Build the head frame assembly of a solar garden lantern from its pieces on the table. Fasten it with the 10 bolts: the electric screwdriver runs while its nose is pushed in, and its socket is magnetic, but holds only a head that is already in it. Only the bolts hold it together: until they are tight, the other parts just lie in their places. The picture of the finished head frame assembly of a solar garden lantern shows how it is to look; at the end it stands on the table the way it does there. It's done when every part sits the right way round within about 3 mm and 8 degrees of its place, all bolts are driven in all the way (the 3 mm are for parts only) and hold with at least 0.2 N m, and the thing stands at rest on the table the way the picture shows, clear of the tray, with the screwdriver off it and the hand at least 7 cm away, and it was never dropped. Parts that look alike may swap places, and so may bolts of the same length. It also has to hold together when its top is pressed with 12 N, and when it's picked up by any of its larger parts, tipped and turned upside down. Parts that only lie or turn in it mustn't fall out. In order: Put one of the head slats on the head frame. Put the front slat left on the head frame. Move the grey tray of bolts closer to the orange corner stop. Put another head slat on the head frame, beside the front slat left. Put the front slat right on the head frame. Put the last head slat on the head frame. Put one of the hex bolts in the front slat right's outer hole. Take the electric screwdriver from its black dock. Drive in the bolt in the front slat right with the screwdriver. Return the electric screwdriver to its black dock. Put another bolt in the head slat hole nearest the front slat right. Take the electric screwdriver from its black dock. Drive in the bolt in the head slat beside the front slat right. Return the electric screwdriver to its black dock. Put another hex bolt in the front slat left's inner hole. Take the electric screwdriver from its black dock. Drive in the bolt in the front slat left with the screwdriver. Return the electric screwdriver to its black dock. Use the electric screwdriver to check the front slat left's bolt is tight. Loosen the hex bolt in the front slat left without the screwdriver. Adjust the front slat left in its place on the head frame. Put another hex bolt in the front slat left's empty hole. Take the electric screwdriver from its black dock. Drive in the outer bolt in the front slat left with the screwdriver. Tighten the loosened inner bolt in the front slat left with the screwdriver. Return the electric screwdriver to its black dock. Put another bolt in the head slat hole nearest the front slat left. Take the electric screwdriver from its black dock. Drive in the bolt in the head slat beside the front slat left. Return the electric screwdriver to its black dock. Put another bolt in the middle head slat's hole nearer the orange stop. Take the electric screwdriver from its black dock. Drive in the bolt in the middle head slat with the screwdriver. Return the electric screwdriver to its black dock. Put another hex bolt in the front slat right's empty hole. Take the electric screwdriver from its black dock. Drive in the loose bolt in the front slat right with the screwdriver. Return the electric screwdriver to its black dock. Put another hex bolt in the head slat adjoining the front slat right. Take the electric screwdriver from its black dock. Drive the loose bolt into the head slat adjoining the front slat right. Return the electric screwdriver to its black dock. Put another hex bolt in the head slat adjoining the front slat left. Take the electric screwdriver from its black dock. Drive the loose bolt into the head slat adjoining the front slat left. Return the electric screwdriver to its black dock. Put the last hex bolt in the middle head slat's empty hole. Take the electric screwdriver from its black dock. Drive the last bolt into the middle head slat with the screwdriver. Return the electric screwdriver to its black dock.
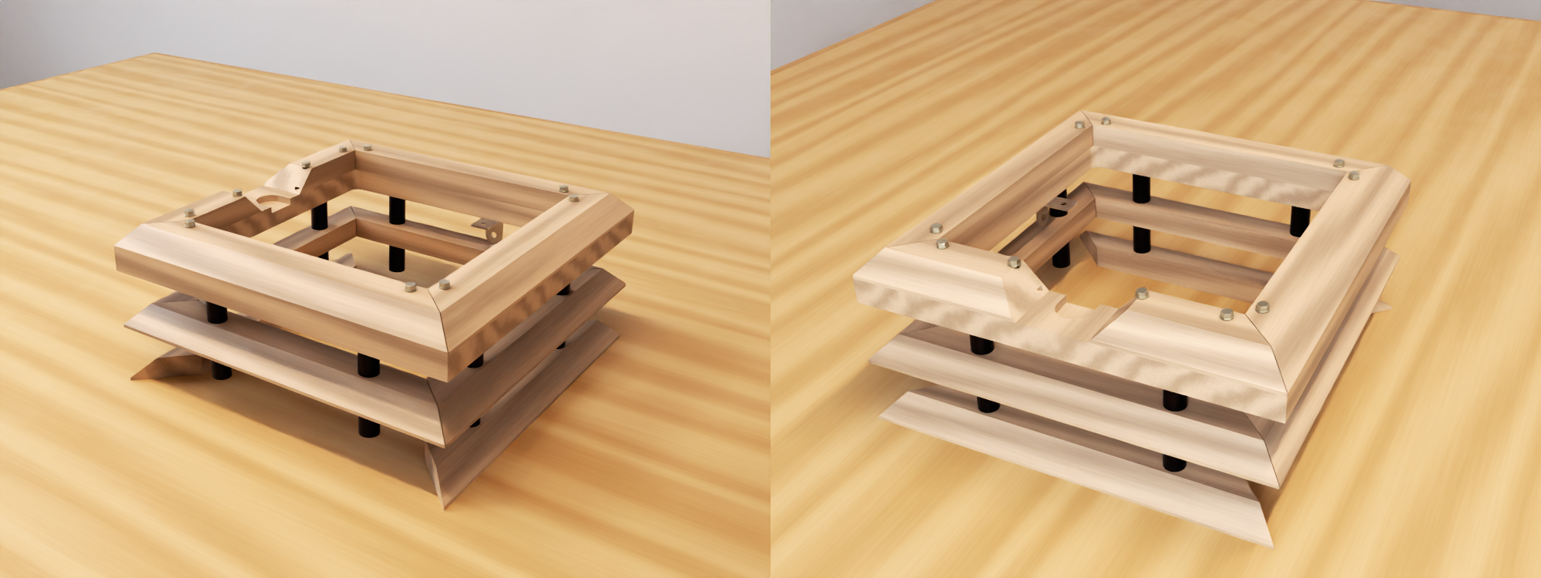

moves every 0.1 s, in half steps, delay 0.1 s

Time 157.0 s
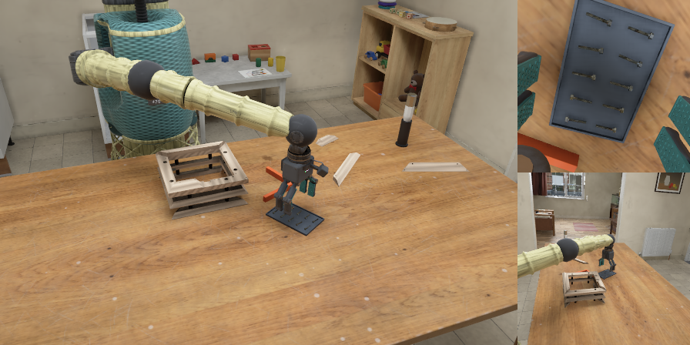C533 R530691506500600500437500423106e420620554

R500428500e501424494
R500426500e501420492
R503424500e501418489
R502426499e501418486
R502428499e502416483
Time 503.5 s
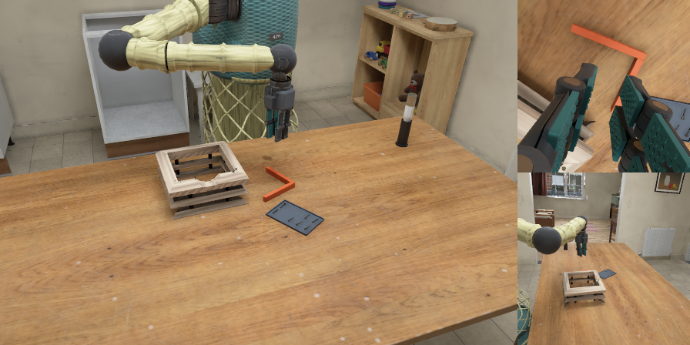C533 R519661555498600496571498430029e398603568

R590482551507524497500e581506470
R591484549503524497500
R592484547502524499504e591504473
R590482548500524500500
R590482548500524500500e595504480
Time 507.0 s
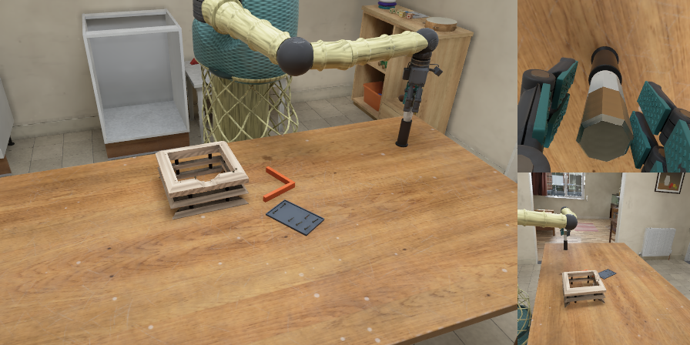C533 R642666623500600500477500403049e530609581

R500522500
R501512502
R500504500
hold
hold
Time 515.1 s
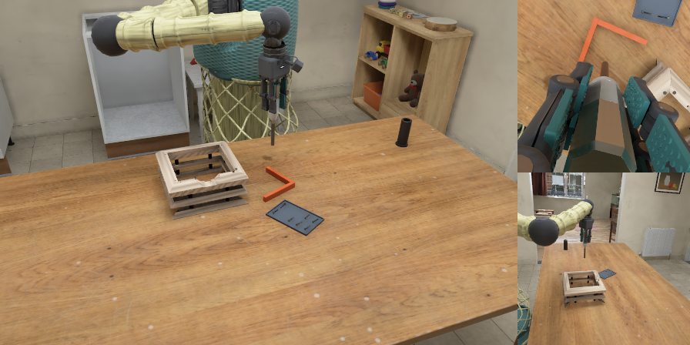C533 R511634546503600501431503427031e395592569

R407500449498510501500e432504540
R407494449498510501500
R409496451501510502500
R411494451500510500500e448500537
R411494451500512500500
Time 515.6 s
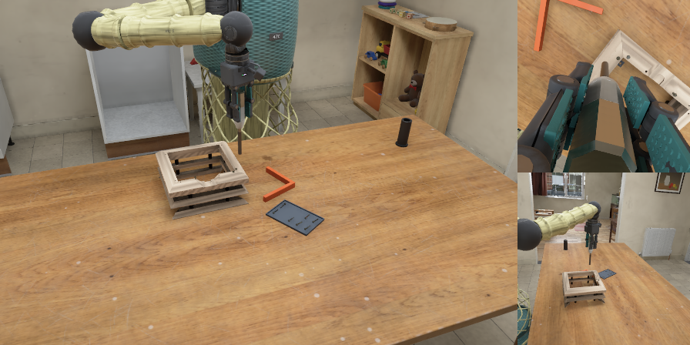C533 R486634532503600502425503434031e377592580

R411494451500512500500
R418494453498510501500
R428496458498508501500
R438500465500506500500e478506520
R448502470500506500500
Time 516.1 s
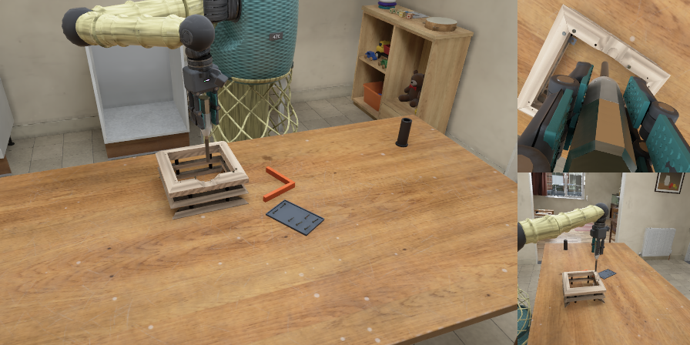C533 R464634520503600502419504442031e366591589

R460508476498506501500
R477516485
R491522495
R497518500
R501508502
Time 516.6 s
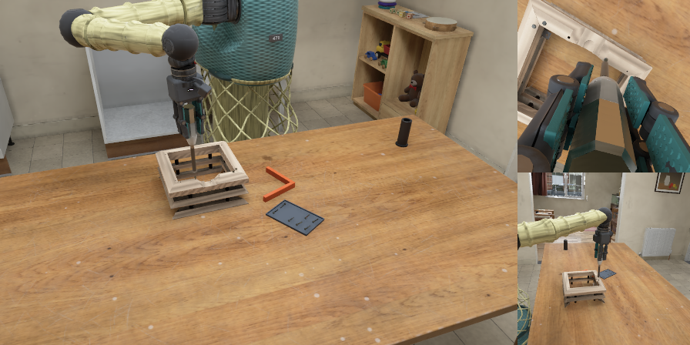C533 R456639515503600501417503444031e363593592

R503502503
R501498502
hold
hold
hold
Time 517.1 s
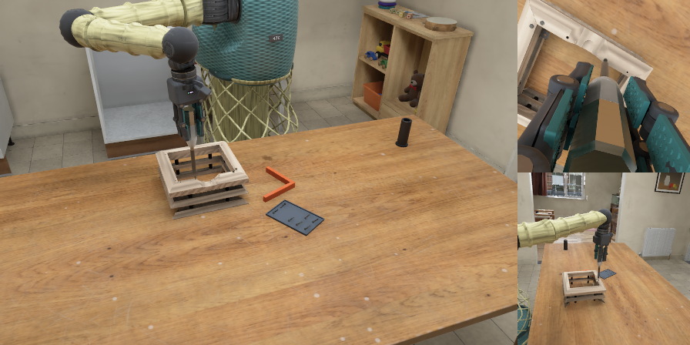C533 R456640515503600501417503444031e363593592

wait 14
R503500500
R503504497
R503506497
R503506497
R503506500
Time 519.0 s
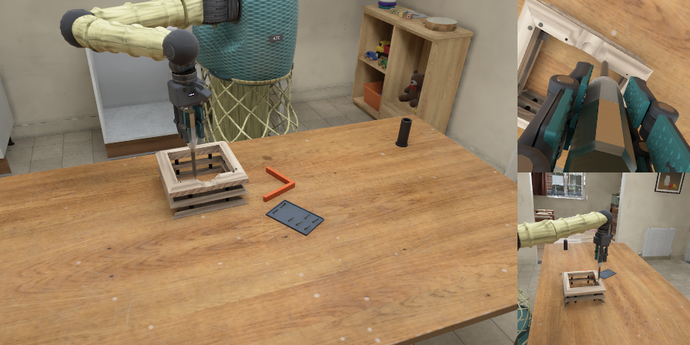C533 R456641514503600501417503444031e363593592

R503504500
R501502502
R501502502
R501502502
R501504502
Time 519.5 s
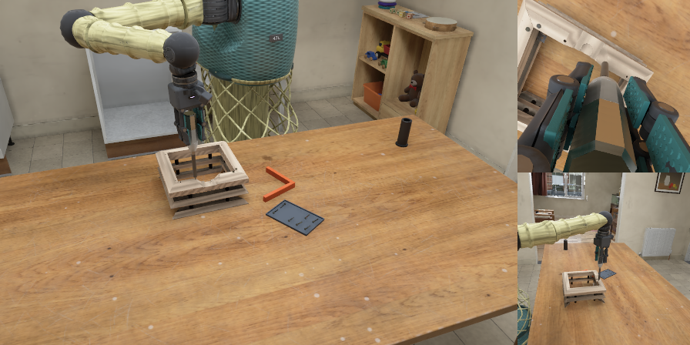C533 R456643514503600501417503444031e363593592

R501506502
R501508502
R501508502
R500510500
R500510500
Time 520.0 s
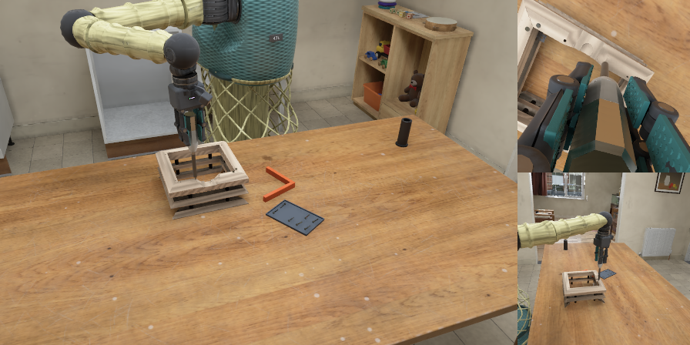C533 R456643514503600501417503444031e363593592

R501510502
hold
R500510500
hold
hold
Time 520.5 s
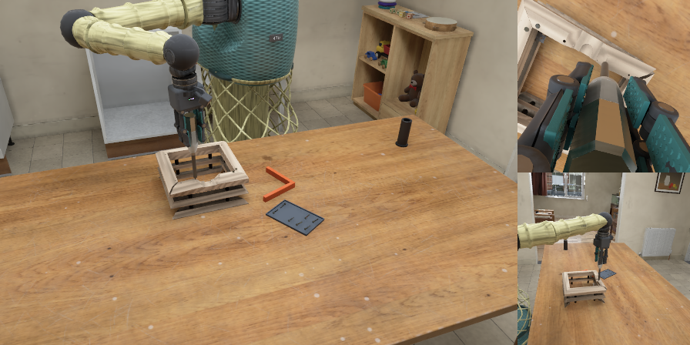C533 R456644514504600501417504444031e363594592

hold
R501508502
hold
hold
hold
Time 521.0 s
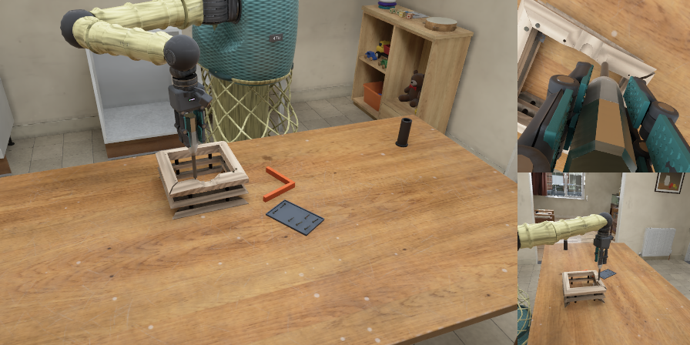C533 R456644514503600501417503444031e363594592

hold
hold
hold
hold
hold
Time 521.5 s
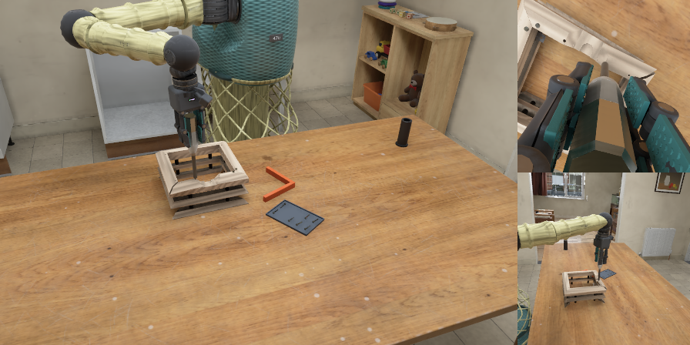C533 R456644514503600501417503444031e363594592

R500508500
hold
hold
hold
hold
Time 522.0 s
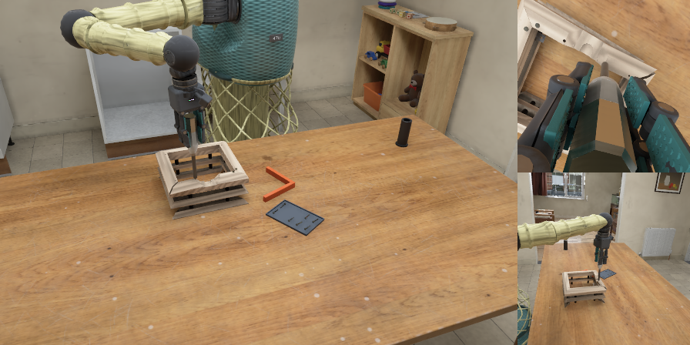C533 R456644514503600501417504444031e363594592

hold
R501508502
R503508500
hold
hold
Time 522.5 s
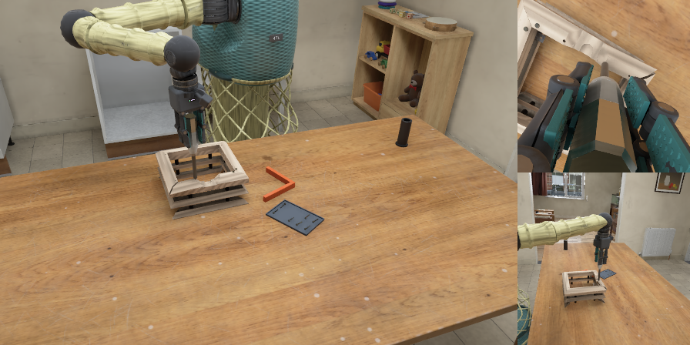C533 R456645514503600501417503444031e363594592

hold
hold
hold
R500508500
hold
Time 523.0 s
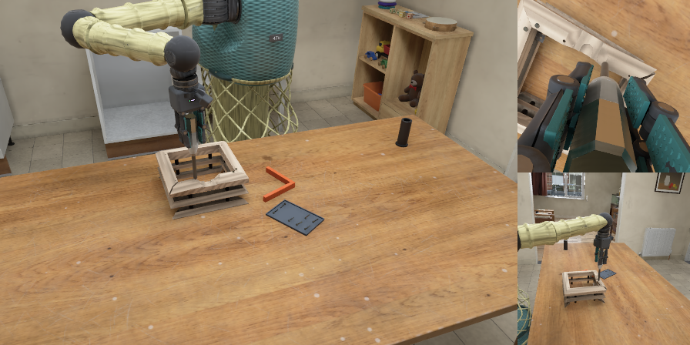C533 R456645514503600501417503444031e364594591

hold
R501508502
hold
hold
R500508500
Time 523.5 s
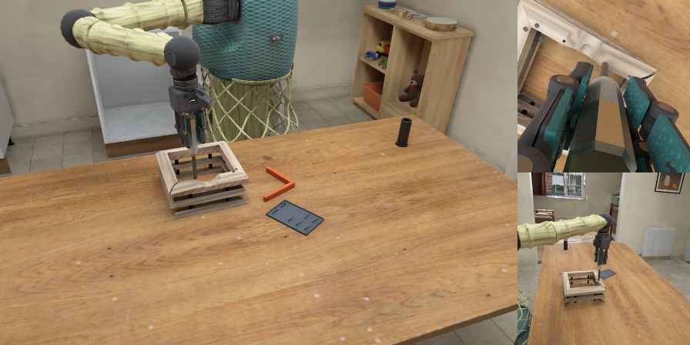C533 R456645514503600501417503444031e363594592

hold
hold
hold
R503508500
hold
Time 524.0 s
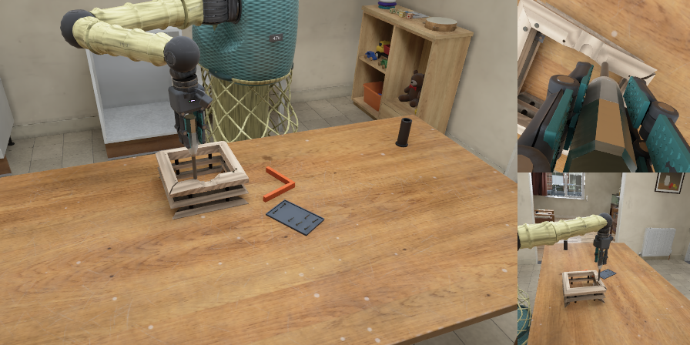C533 R456645514503600501417503444031e363594592

R500508500
hold
R500508500
hold
R500510500
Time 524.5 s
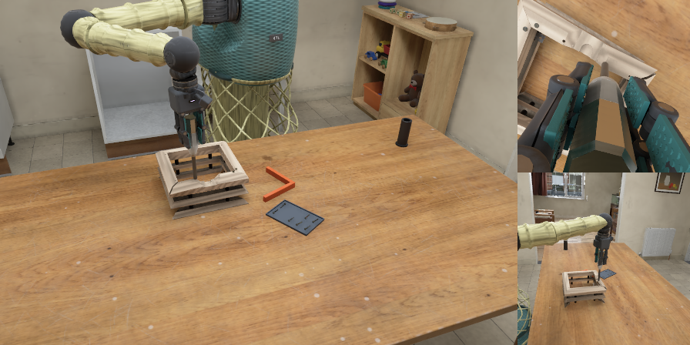C533 R456645514503600501417503444031e363594592

hold
R500508500
hold
R503508500
hold
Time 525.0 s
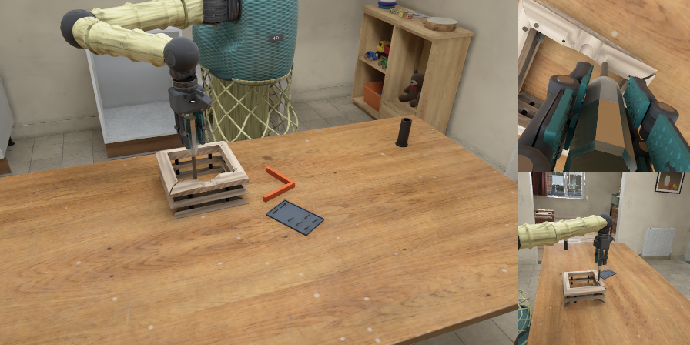C533 R456646514503600501417504444031e363594592

hold
hold
hold
hold
hold
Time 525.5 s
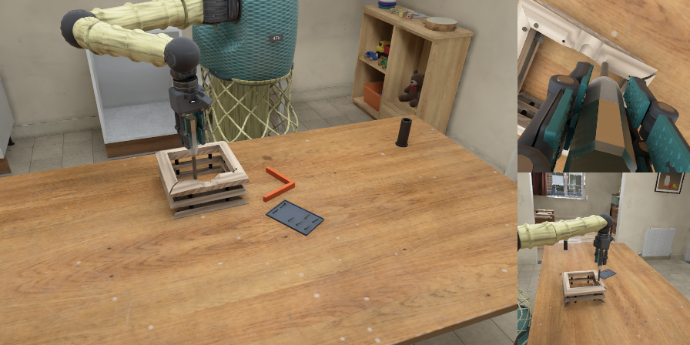C533 R456646514503600501417503444031e364594592

R500508500
hold
hold
R500510500
hold
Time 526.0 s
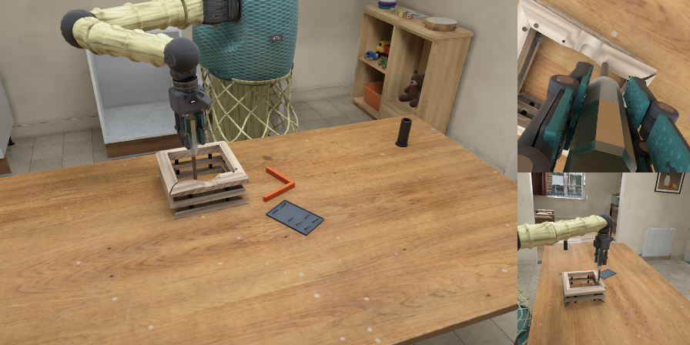C533 R456646514503600501417504444031e363594592

hold
hold
R500508500500502500500
hold
R500510500
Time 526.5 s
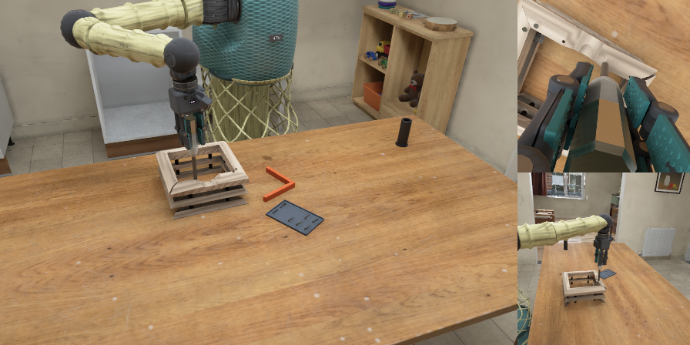C533 R456646514504600501417504444031e363594592

hold
hold
hold
hold
hold
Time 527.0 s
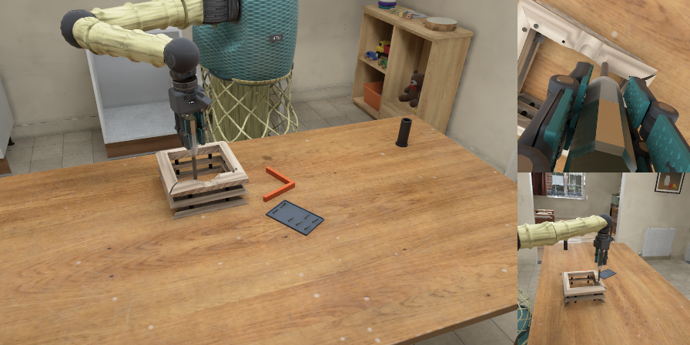C533 R456646514504600501417504444031e363594592

hold
hold
hold
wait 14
R501506502
R501502502
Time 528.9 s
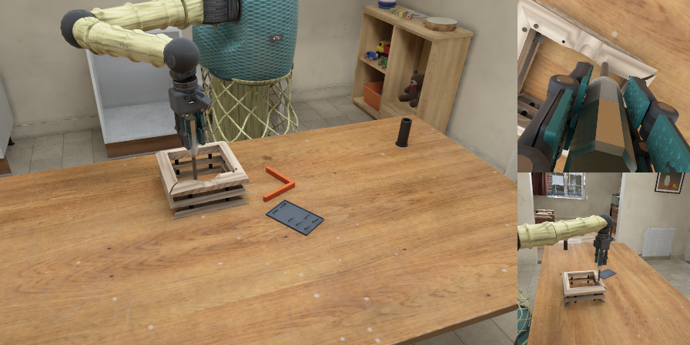C533 R456646514504600501417504444031e363594592

R500496503
R498492501
R498484501
R498472501
R501452502
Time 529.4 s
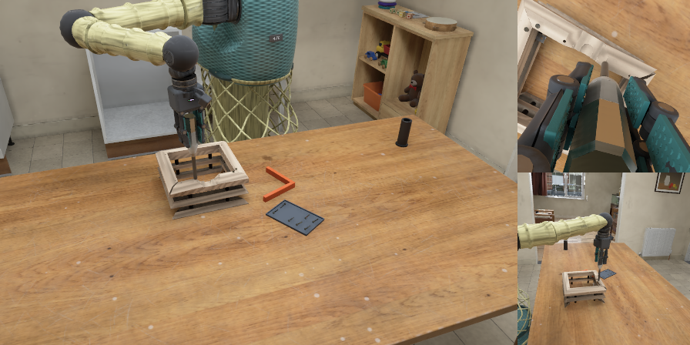C533 R456644514504600501417504444031e363593592

R504440502
R506438501e508494494
R507442502
R516452507501498502500
R528460516500496500500
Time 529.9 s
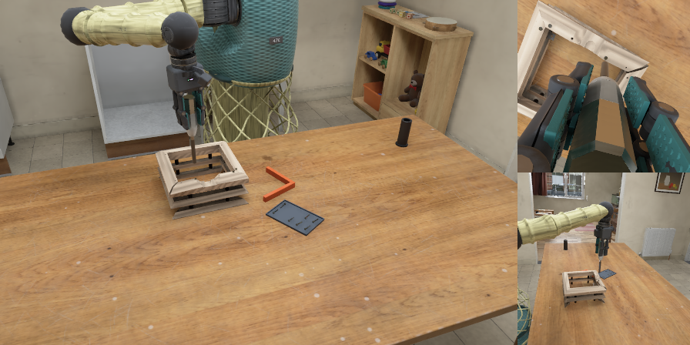C533 R457629514503600501417503444031e364591591

R545478528500496500500
R559490537500494500500
R575494545500492500500e527500476
R586496549500490500500
R590500551500490500500
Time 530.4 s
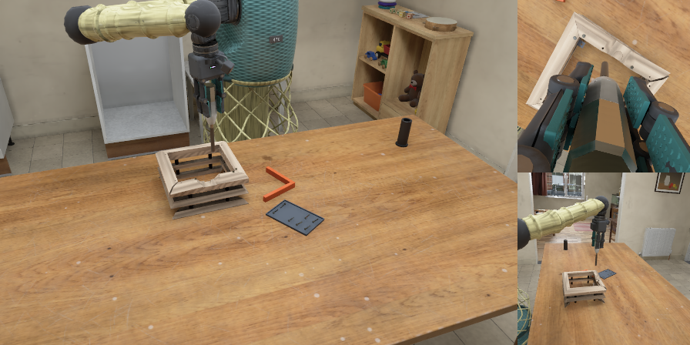C533 R471625523503600501420503440031e369589587

R592500554500488500500e546500465
R595496554500488500500
R598496554500490500500e557498459
R597496556500490500500
R595500560500488500500
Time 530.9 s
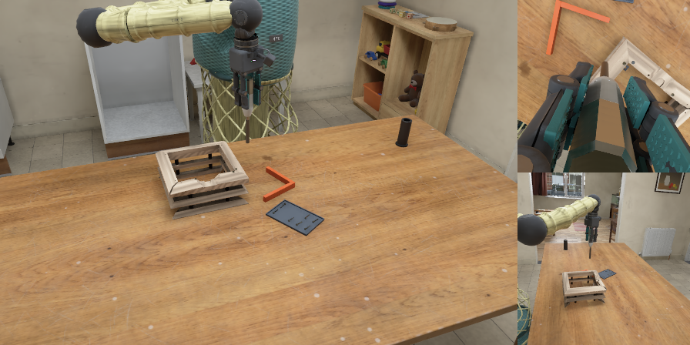C533 R497625537502600501427503432031e382588577

R592502557500490500500e565498463
R594498555502490499500
R592500557502490499500e575498465
R591498558500488500500
R591496558500488500500e582496467
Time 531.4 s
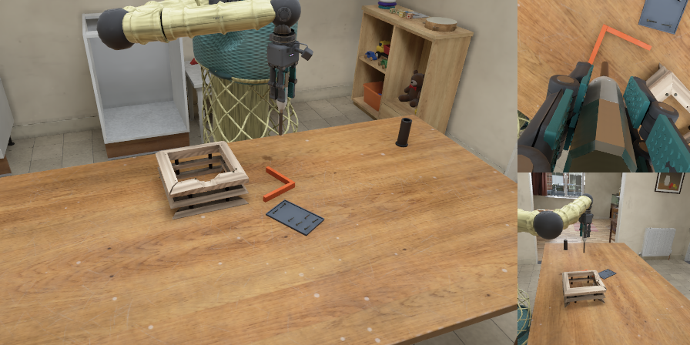C533 R521626552502600502434502425031e400587567

R594492555500490500500
R595498557500490500500e589494474
R594500555500490500500
R592496554502488499500e592496480
R592492554500488497500
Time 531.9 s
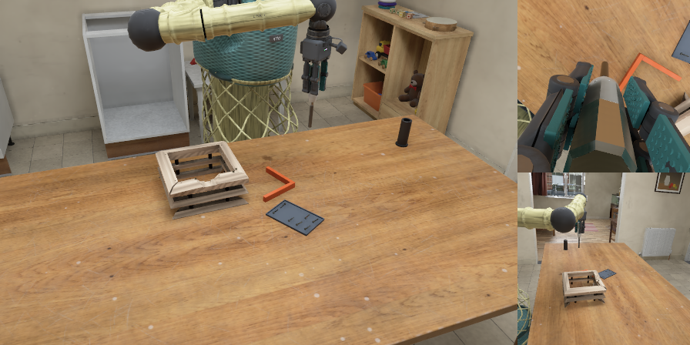C533 R546626566501600502442502419031e424585559

R592496557499490498500e597496486
R591494555499490498500
R590496554500490500500e599496495
R591496552500488500500
R591498555500488500500e601496503
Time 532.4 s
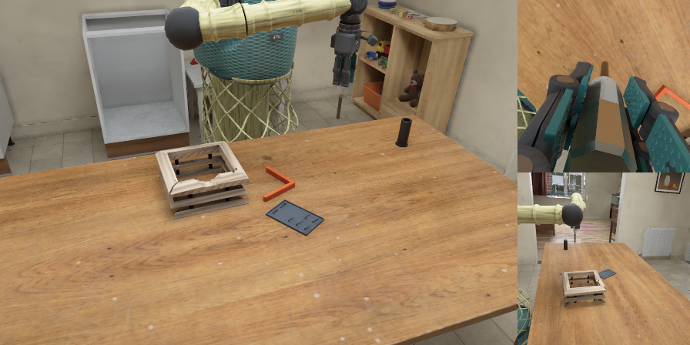C533 R571625581501600502450502413031e451583556

R592498559499490498500
R592502559500490497500e600500512
R589500556500490497500e598502516
R591502555500490500500e600500519
R594498555500488500500e603494525
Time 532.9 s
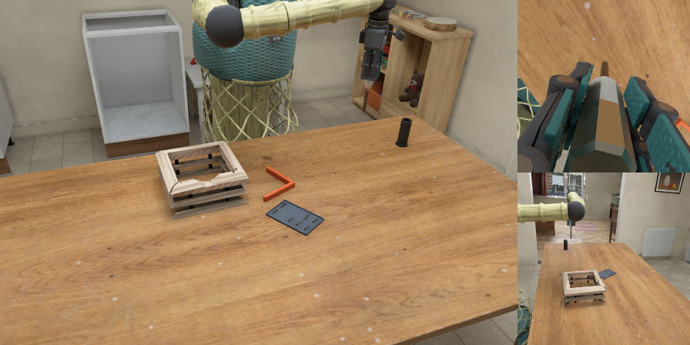C533 R595626596501600502459502409031e478582558

R595498557500488500500e599494530
R594502555499490498500e599500536
R594498550499490498500
R590500548499490498500e592498541
R583498549499490498500
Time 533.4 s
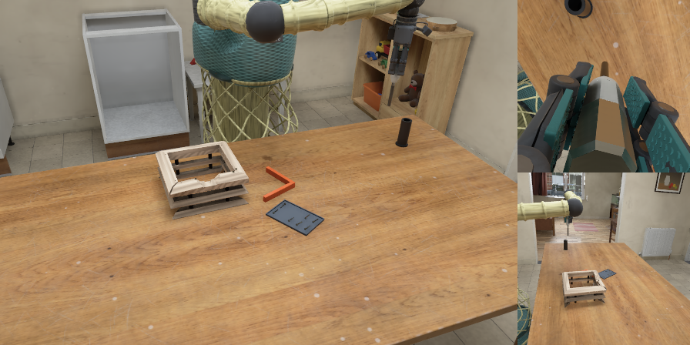C533 R621626610500600502469502405031e506580567

R575498545500492497500e574500540
R564496538500492497500
R552498530500494500500e551502531
R540508521500496500500
R531526516499496498500
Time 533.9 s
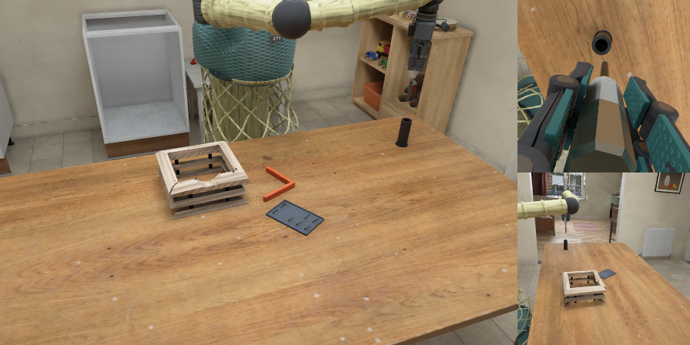C533 R639626620500600503476502403031e525580578

R516546507e512526506
R504556502
R496568501e496540495
R496576501
R500578503e500544497
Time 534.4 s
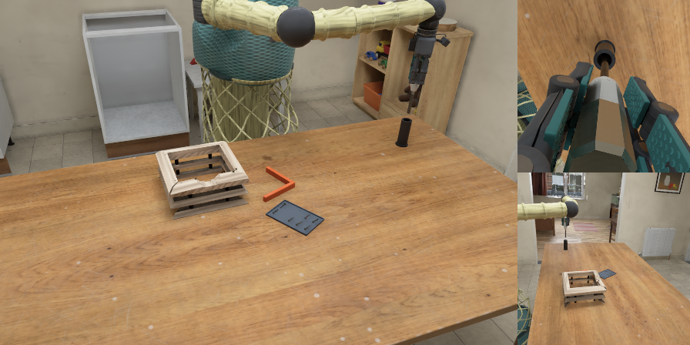C533 R642641622501600502477502403031e529587579

R503572500
R500572500e500540500
R497568500
R499556498e497534500
R500550500
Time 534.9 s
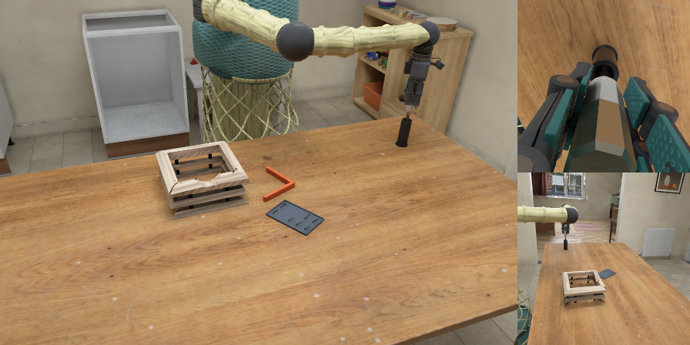C533 R642661622501600502477502403031e529597579

R500540500
R500532500
R498520501e500516500
R500512503
hold
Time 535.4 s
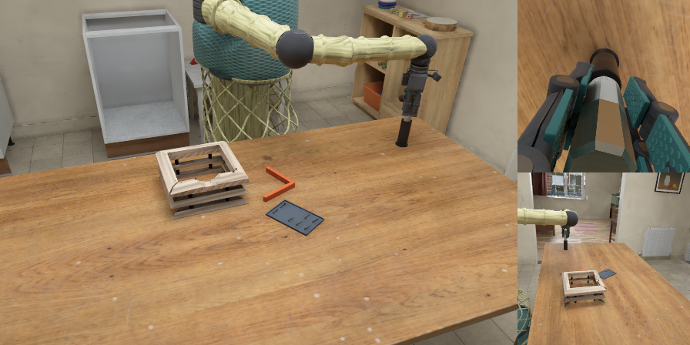C533 R642670622501600502477502403031e529603580

hold
hold
hold
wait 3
R500500500500500500519
hold
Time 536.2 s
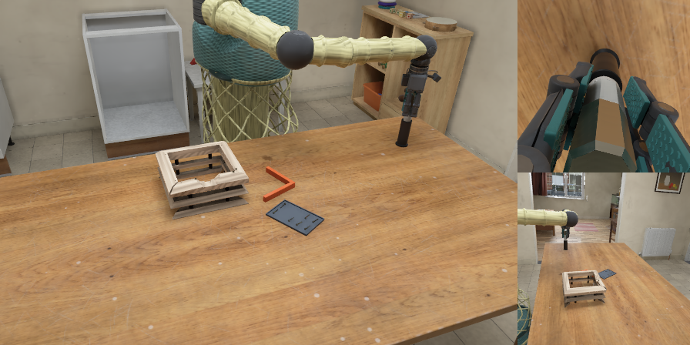C533 R642671622500600502477502403031e529604580

hold
hold
hold
R500500500
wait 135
R500500500500500500460
R500500500500500500460
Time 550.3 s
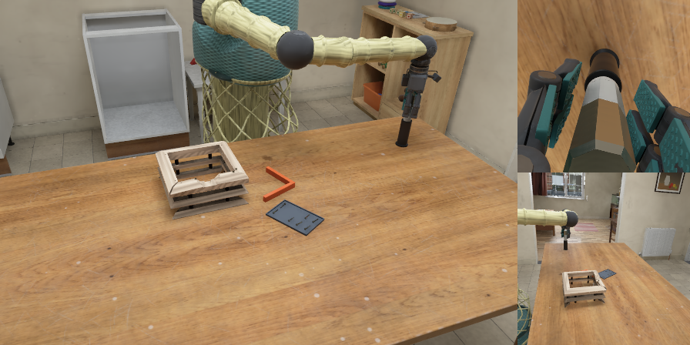C533 R642671622500600502477502403051e529604580

R500500500500500500460
R500500500500500500469
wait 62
R500494500
R500486500
R501466502
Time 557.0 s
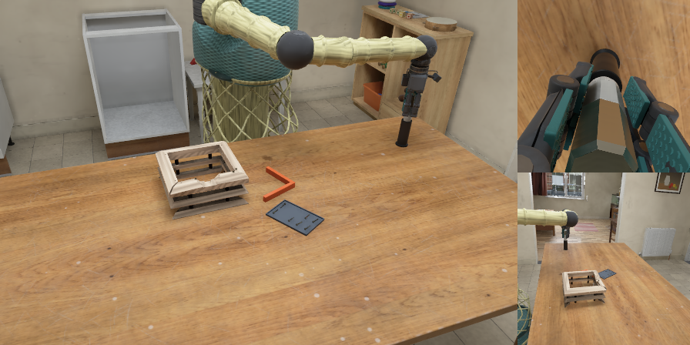C533 R642670622500600502477502403031e529604580

R501446502e502476499
R500426503
R498412504e499458498
R500404503
R498412501e500454500
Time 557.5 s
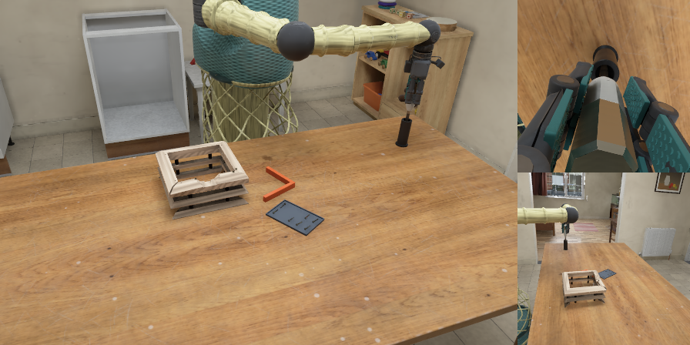C533 R642655622501600502477502403031e529595579

R491422495500502500500
R479432486500506500500e480466488
R461456477500512500500
R446474469500516500500e449490469
R433486459501518502500
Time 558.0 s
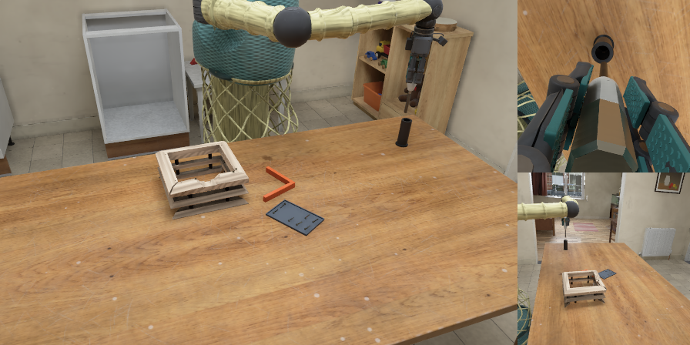C533 R638637620501600502473502404031e525586576

R421496453501522502500e424500456
R414494448500524500500e415502456
R410498449498524501500
R410500449500524503500e409500463
R410494449501524502500
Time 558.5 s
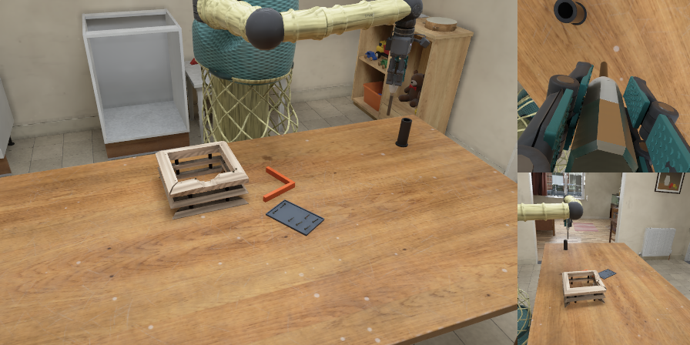C533 R617636608502600501454502411031e503584565

R409496448501526502500e404502470
R409494445500526503500e402502474
R410496446500524503500
R411496451501524502500e402498481
R413496450500526500500e402502487
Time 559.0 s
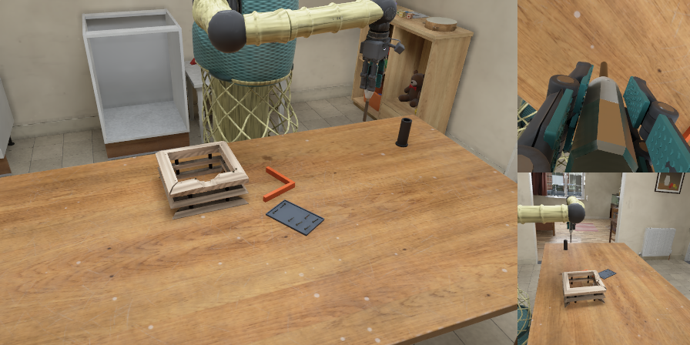C533 R593635594501600501435501424031e477584558

R414498448498526501500e404502490
R412500448500524503500
R414492448500524500500e402496500
R411500451500524500500
R412496448501524502500e404506506
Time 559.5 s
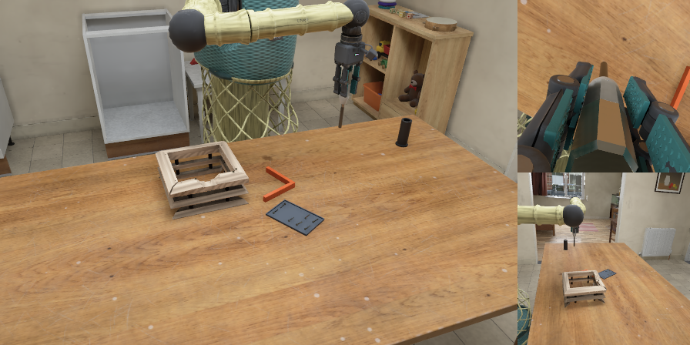C533 R569635580502600500419502441031e451585556

R412492448501526502500
R413500450498526501500e406504514
R411500451498524501500
R410494449500524500500e407506521
R412492448500524500500
